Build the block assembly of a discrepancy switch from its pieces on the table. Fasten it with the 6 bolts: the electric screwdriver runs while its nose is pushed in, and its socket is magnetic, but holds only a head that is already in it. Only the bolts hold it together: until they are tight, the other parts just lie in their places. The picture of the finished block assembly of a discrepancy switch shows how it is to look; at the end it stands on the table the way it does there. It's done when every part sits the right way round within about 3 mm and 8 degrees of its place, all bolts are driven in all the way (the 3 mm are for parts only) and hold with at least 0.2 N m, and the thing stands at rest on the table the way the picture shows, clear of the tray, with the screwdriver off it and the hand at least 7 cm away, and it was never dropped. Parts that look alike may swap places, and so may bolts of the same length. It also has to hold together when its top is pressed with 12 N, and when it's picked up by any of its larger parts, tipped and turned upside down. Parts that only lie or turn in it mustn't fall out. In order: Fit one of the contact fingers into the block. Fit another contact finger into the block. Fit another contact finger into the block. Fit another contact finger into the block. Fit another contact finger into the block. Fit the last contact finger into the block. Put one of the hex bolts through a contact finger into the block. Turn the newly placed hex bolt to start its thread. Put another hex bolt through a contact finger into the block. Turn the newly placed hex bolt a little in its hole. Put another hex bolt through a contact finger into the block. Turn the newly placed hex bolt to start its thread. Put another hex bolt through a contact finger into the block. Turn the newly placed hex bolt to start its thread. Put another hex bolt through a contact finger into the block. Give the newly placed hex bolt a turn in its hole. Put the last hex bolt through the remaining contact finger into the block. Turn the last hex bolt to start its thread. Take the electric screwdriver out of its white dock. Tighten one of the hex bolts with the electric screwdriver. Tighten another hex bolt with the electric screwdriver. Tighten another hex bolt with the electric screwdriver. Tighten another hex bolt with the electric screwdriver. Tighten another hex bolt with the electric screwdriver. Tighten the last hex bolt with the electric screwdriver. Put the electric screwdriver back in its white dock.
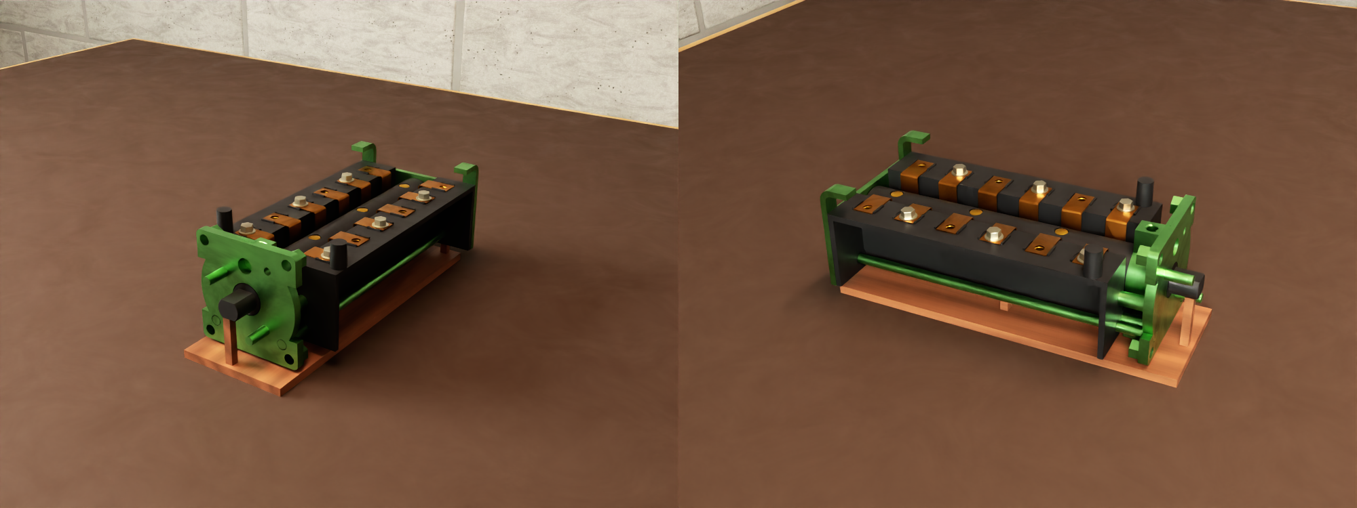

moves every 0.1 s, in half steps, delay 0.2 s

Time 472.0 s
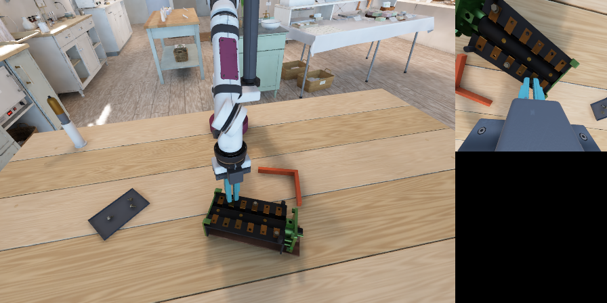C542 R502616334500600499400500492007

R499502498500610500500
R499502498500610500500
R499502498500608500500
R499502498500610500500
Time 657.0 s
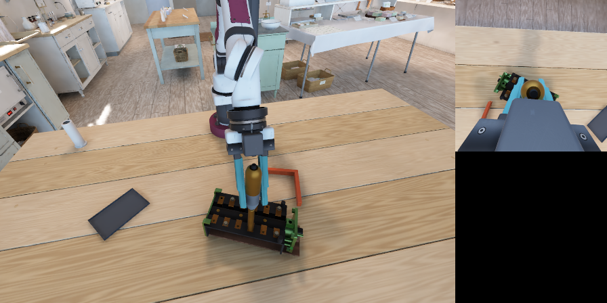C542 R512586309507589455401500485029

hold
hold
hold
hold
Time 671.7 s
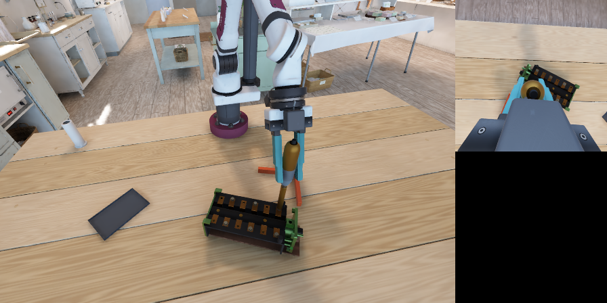C542 R532584322507589454401500485030

R498510501
hold
R500506500
hold
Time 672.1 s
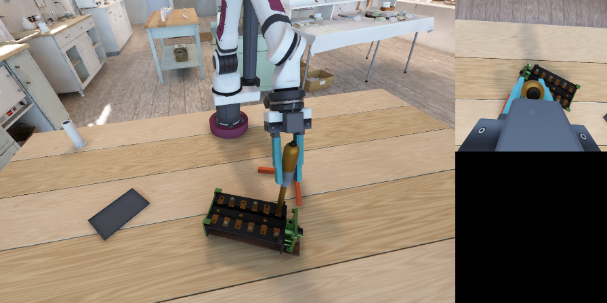C542 R532585322507589454401500485030

R500506500
R500508500
hold
R498508501
hold
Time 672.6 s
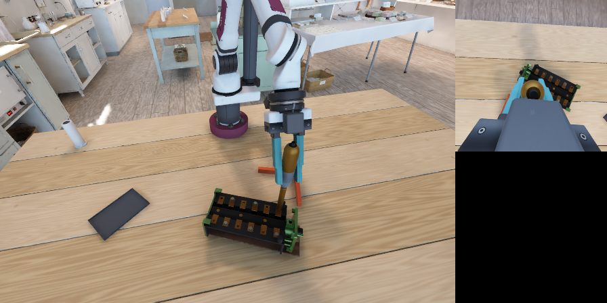C542 R532586322507589454401500485030

R500508500
R500508500
hold
R500508500
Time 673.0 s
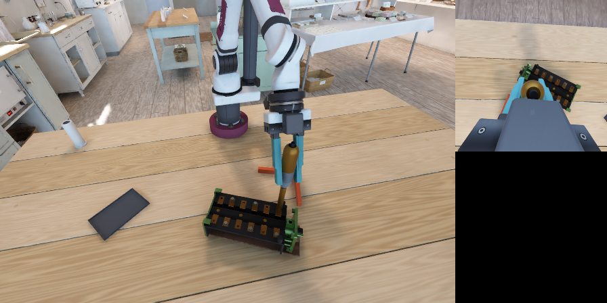C542 R532586322507589454401500485030

R500508500
R500508500
hold
R498508501
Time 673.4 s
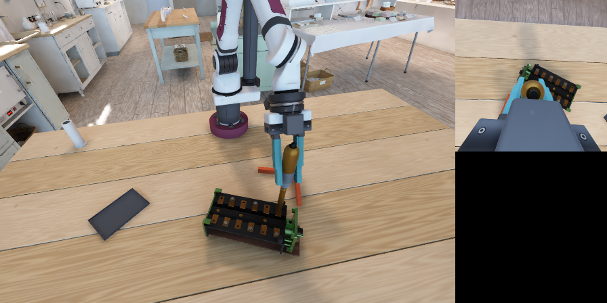C542 R532586322507589454401500485030

hold
R500508500
hold
hold
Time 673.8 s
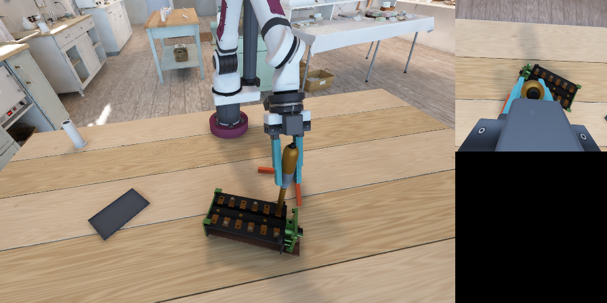C542 R532586322507589454401500485030

hold
hold
hold
hold
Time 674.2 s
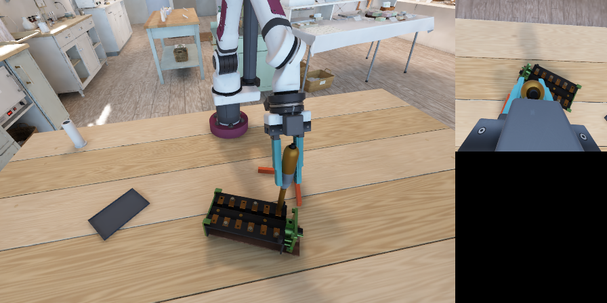C542 R532587322507589454401500485030

hold
hold
hold
hold
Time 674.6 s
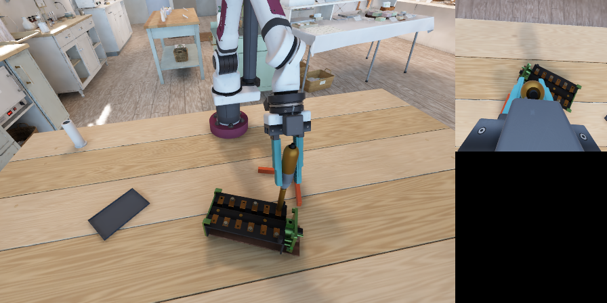C542 R532587322507589454401500485030

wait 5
R500502500
R500494500
R497484500
R491472501
R475470506
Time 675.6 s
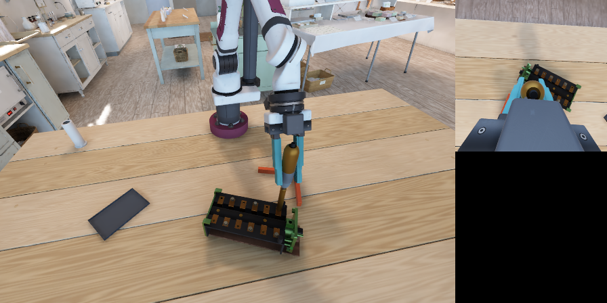C542 R532586322507589454401500485030

R451480514
R436490517
R442498515
R458502510
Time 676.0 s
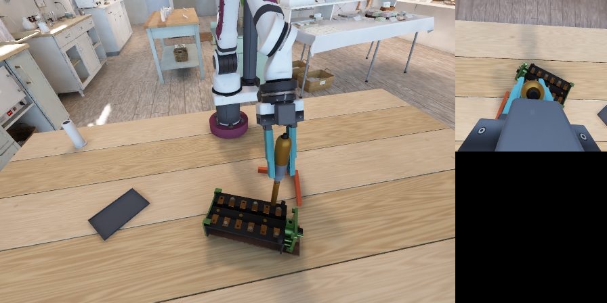C542 R524581324507589454401500485030

R479500505
hold
hold
hold
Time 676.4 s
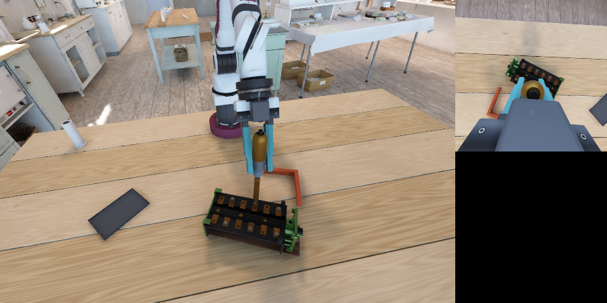C542 R517581326507589454401500485030

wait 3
R500500500
R500504500
R500508500
R500508500
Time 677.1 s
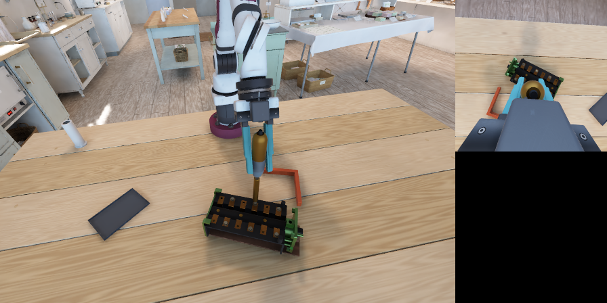C542 R517582326507589454401500485030

R500508500
R500508500
R500506500
R500506500
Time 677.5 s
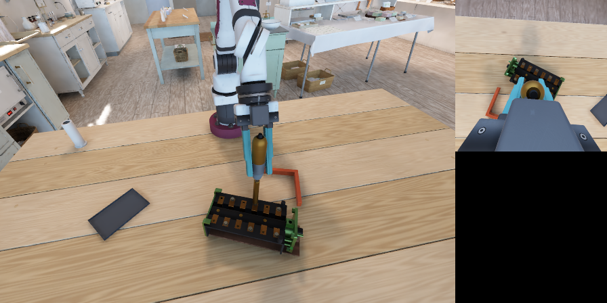C542 R517584326507589454401500485030

R500506500
R501508502
R501508502
R500508500
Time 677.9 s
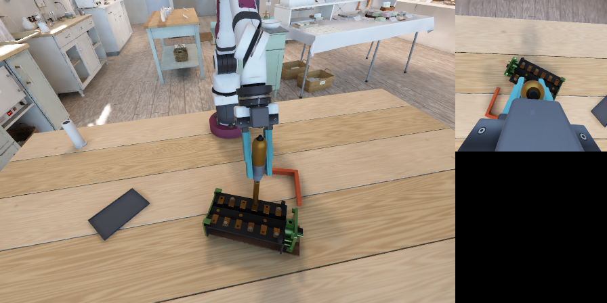C542 R517584326507589454401500485030

R500508500
R500504500
R500506500
hold
